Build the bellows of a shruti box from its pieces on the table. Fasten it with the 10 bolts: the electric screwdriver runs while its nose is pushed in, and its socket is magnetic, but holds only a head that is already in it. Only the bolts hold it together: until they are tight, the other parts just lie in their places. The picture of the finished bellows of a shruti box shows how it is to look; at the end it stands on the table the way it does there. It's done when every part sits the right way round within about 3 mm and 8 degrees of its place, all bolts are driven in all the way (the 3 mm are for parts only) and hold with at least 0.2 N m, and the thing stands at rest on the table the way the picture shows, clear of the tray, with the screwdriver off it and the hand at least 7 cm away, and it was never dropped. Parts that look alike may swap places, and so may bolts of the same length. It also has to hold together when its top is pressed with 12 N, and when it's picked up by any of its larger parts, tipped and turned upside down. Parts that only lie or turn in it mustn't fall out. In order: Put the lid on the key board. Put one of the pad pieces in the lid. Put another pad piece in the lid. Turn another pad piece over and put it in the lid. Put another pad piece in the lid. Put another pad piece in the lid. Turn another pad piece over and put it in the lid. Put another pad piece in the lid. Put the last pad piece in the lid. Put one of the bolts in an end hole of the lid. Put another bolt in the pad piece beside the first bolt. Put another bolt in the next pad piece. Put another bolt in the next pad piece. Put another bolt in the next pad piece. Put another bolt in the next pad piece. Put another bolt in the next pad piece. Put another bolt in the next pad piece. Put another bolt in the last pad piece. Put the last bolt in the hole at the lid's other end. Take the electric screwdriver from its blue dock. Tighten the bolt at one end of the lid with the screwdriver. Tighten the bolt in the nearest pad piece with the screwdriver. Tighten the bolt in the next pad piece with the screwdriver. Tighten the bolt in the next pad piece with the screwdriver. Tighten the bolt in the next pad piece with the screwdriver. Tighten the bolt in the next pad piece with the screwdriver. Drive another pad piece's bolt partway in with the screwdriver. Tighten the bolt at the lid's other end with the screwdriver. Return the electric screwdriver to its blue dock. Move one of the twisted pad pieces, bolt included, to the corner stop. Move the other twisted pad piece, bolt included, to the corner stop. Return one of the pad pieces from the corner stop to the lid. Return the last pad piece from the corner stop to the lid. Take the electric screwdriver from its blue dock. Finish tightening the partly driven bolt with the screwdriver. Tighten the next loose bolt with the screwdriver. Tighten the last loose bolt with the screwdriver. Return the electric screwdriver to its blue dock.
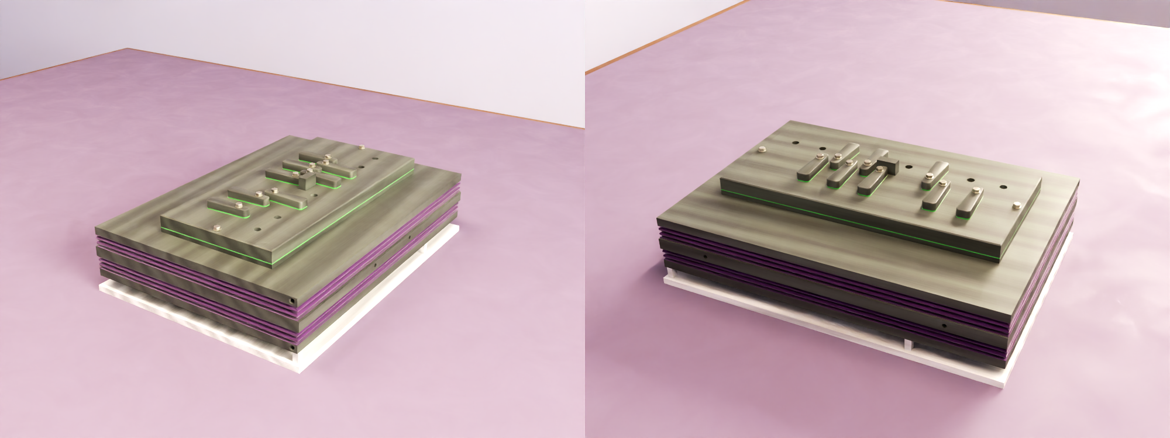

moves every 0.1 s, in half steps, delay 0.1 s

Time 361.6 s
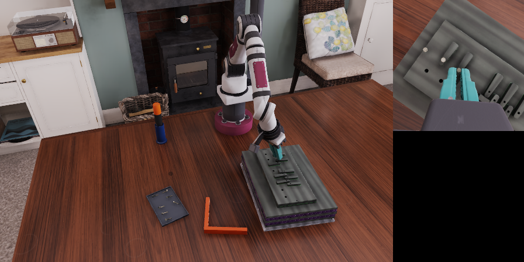C536 R562687459530592526561503421006

hold
hold
hold
hold
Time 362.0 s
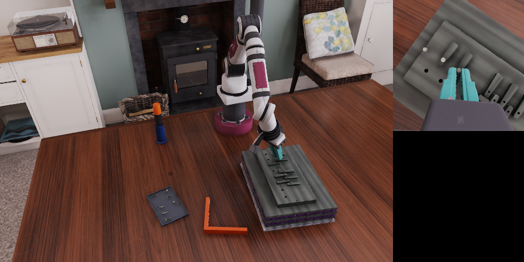C536 R562687459530592526561503420006

hold
hold
hold
hold
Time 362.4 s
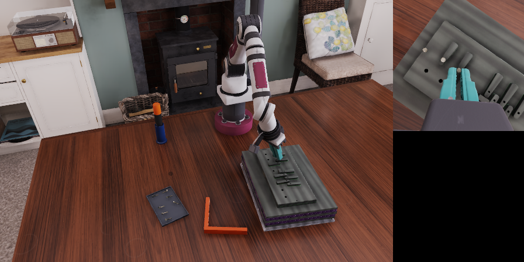C536 R562687459530592526561503420006

R500504500
R500500500
R498498500
hold
R498500500
R500502500
